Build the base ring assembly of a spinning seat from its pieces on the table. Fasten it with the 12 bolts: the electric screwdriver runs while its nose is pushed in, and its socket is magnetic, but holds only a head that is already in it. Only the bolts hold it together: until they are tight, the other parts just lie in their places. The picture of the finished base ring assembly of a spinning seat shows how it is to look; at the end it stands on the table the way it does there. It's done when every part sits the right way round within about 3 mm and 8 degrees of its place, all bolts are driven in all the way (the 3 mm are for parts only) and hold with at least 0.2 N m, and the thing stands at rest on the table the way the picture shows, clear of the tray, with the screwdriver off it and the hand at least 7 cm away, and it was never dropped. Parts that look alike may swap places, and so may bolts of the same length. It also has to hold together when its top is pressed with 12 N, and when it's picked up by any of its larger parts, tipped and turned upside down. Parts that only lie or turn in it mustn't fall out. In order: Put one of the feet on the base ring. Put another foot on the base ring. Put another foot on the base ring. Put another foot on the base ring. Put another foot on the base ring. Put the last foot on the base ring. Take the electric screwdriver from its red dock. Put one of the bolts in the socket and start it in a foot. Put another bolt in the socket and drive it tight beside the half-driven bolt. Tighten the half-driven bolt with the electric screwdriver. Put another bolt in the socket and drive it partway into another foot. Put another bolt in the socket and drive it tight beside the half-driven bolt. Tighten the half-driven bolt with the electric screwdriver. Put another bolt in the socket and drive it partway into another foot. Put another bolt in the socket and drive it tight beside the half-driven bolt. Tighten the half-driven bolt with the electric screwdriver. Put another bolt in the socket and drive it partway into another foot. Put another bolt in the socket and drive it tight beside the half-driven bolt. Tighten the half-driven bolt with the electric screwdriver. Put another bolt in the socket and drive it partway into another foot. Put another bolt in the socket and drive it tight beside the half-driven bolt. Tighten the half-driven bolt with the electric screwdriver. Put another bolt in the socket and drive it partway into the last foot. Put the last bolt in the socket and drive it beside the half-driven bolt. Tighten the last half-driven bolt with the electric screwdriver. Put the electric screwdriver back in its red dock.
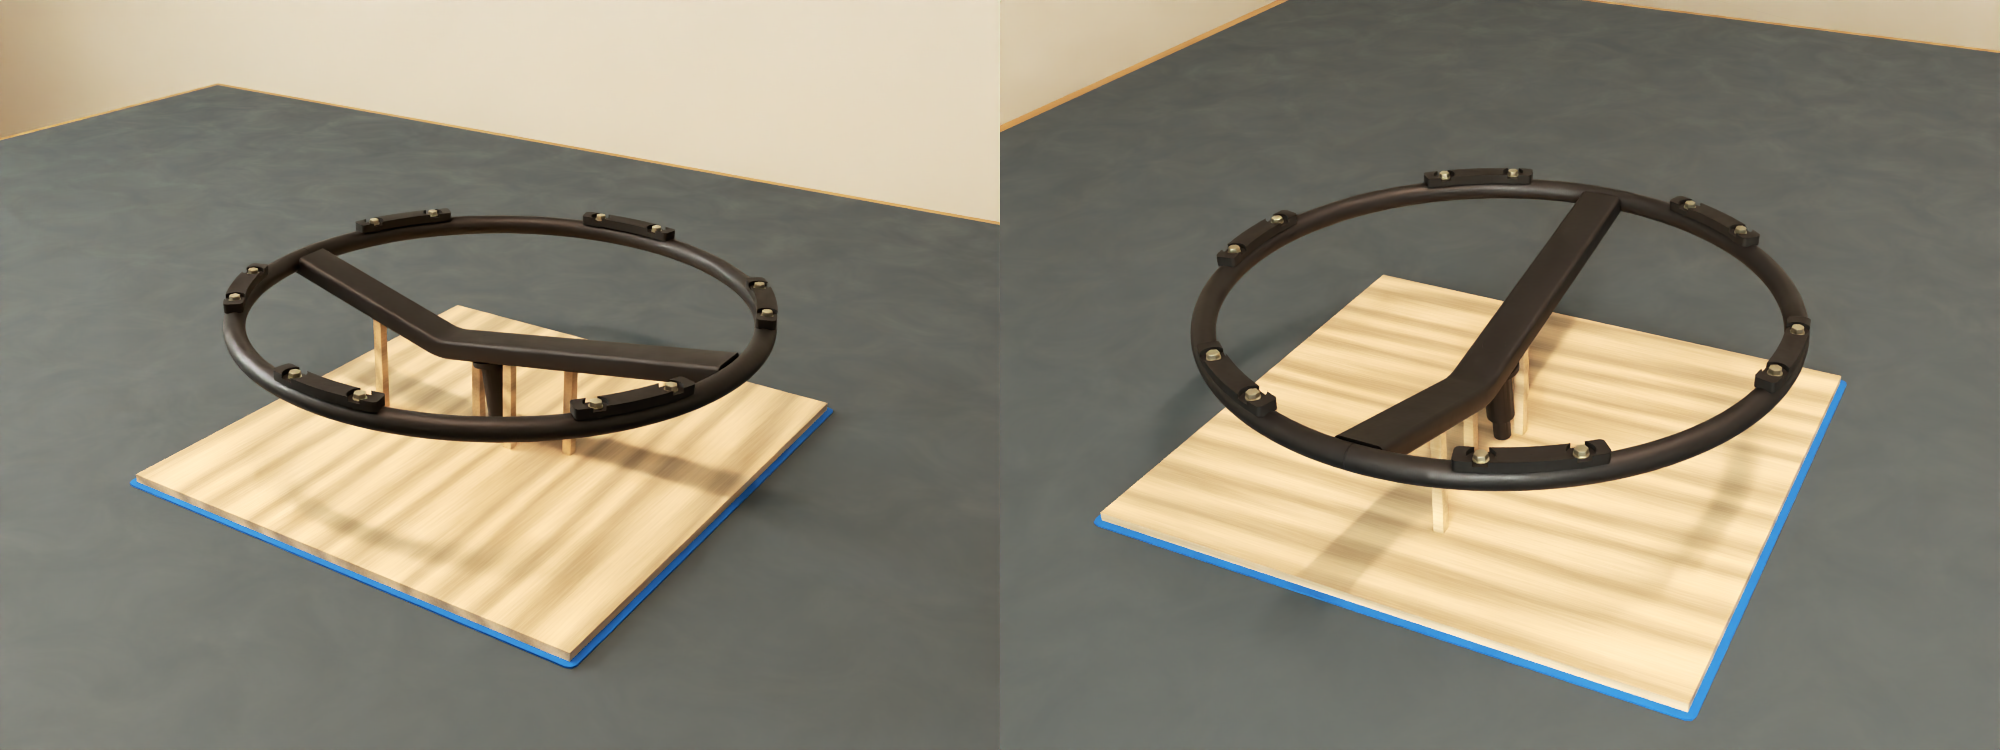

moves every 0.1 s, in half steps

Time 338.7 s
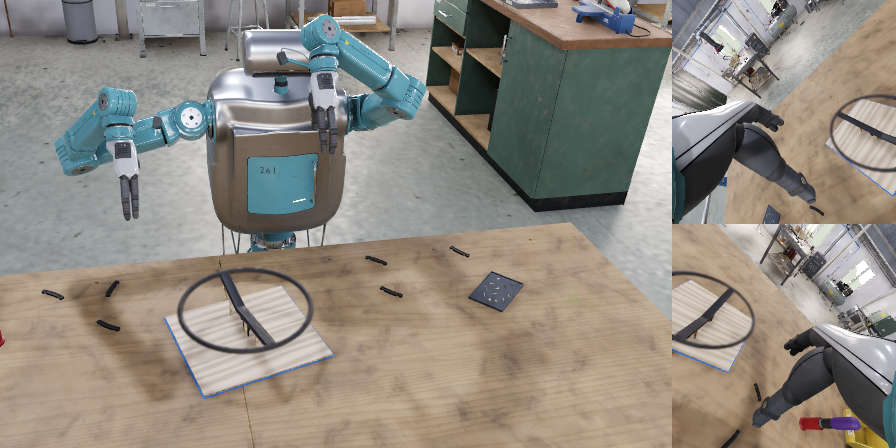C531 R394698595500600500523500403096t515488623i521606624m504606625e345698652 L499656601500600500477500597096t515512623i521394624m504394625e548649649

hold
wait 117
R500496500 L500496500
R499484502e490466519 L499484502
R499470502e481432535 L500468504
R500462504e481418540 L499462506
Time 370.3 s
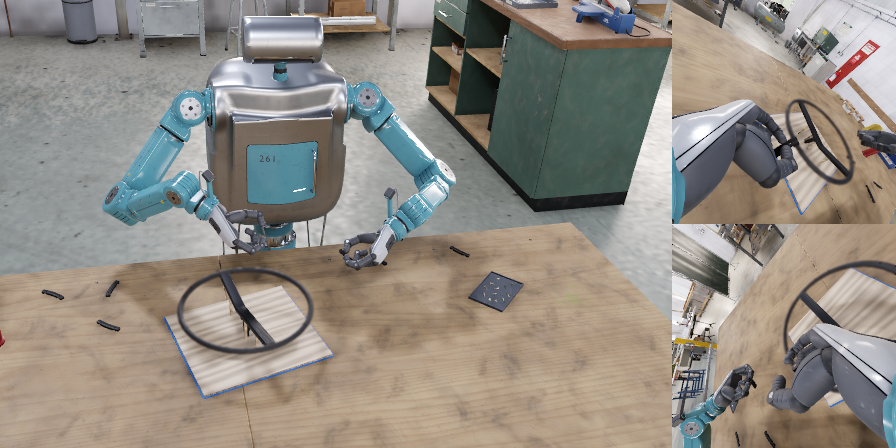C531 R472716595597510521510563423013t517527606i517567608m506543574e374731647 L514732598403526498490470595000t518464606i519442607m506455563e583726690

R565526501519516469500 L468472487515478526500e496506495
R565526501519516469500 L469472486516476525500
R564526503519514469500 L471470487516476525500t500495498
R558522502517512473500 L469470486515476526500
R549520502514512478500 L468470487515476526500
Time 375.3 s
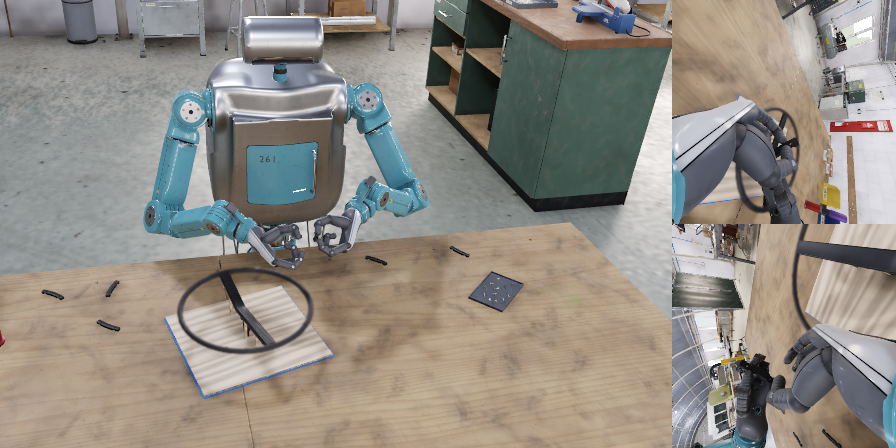C531 R493723595597475503521573435013t517527606i517567608m506543574e396747659 L498715589410487459476436573000t518464606i519442607m506455563e565739685

R507494499501502498500
R515488497503504495500
R525484495504508493500
R530482496505508496500
R529484497504506497500
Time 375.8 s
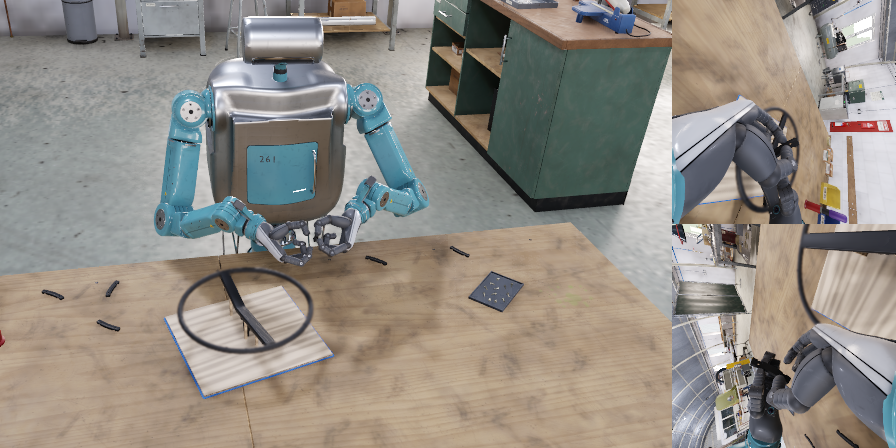C531 R498719594596471498521574436013t517527606i517567608m506543574e402749659 L498715589410487459476436573000t518464606i519442607m506455563e565739685

R524488497
R517494498e511496492
R512496499
Re497496494
hold
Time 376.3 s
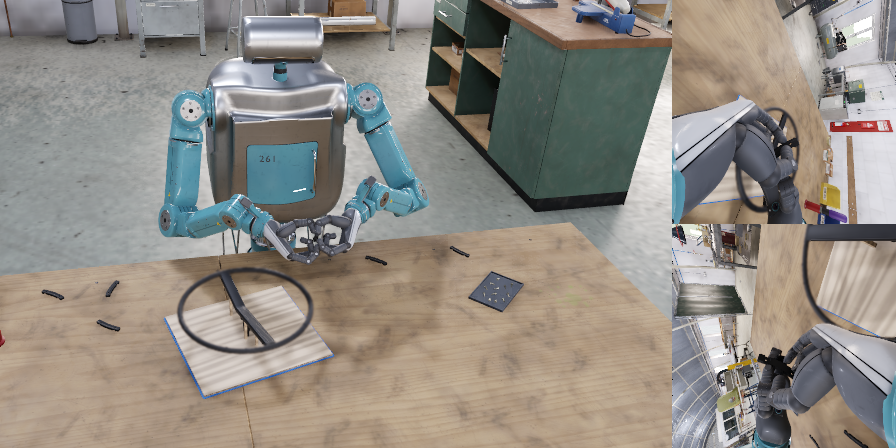C531 R502718594596471497521574436013t517527606i517567608m506543574e406748657 L498715589410487459476436573000t518464606i519442607m506455563e565738685

hold
Rt500503500i500496500
Rt500501499i500498499
Rt500504499i500497499m500500498
Rt501506498i501495498m500500497
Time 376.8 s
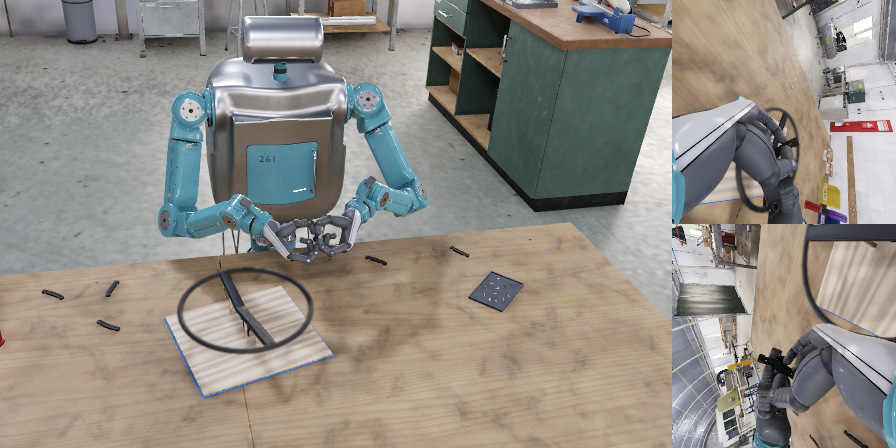C531 R502717594596471497521574436009t517530606i518564607m506543573e406748657 L498715589410487459476436573000t518464606i519442607m506455563e565738685

Ri501495498m500500497
Rm500500497
Rt500503499i500497499m500500497
Rt500502500m500500497
Rt500502500i500497500m500500497
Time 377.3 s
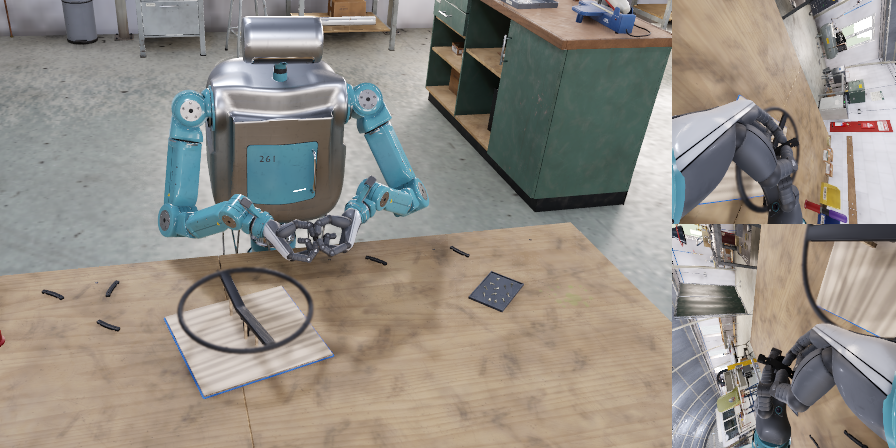C531 R502718594596471497521574436001t518536605i518559606m506543568e406748657 L498715589410487459476436573000t518464606i519442607m506455563e565738685

Rt500503500m500500497
Rt500503499i500496499m500500497
Rt500504499i501496499m500500497
hold
Ri501496499m500501498
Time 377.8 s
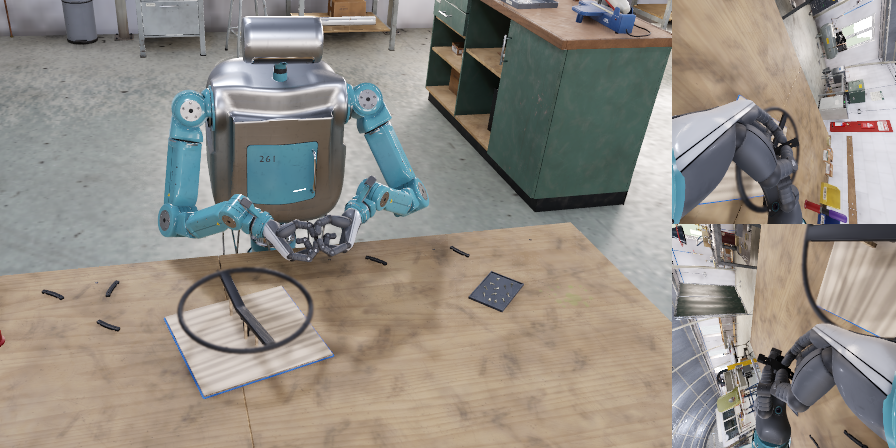C531 R502718594596471497521574436000t518537605i519558607m506543564e405748657 L498715589410487459476436573000t518464606i519443607m506455563e565738685

Rt500504498
Ri500495498m500501499
hold
hold
hold
Rt501505498
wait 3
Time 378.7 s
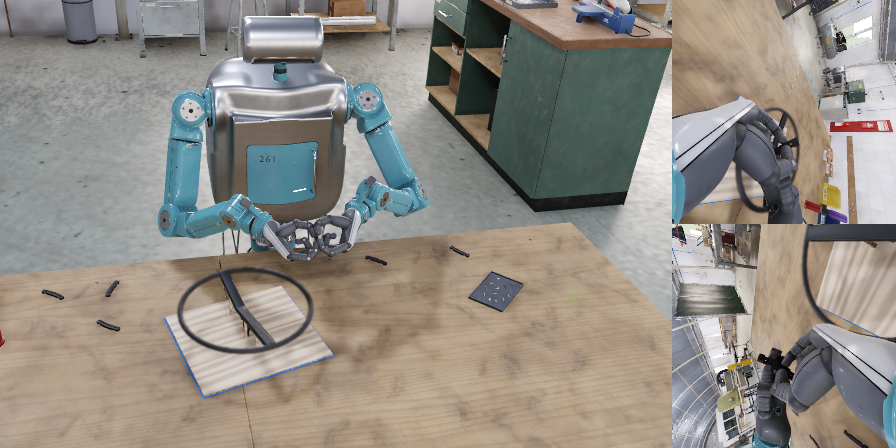C531 R502718594596471497521574436000t518537605i518558607m506545563e405748657 L498715589410487459476436573000t518464606i519443607m506455563e565738685

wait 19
Lt500494497
hold
Rt501504499
hold
hold
Rt500504498
hold
hold
hold
hold
hold
hold
hold
Lt500495497i501504498
Rt501503499i501496498 Lt500498499i500502499
Rt500502499 Lt500501500i500499500
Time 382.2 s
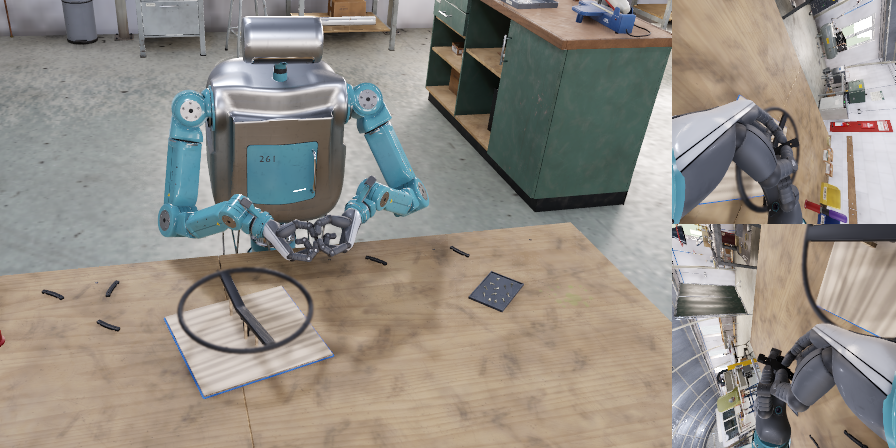C531 R502718594596471497521574436000t518537606i518558607m506545563e405748657 L498715589410487459476436573000t518464606i519442607m506455563e565738685

Ri500497498
Rm500500501 Lt500502500i500498500
Lt500503500i500497500
Ri500498499 Lt500505501i499496500
Rm500500501 Lt499506500i499494500m500501505
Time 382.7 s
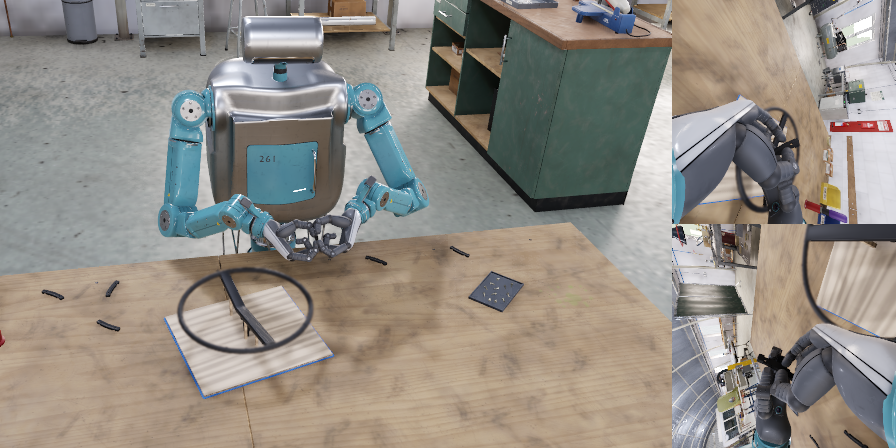C531 R502717594596471497521574436000t518536606i518558607m506545564e406748657 L498715589410487459476436573007t518469607i518438607m506455563e565738685

Lm500501506
Rt500502500m500500502 Lm500500506
Lm500500506
L504500502m500500505
R497500501 L511502506
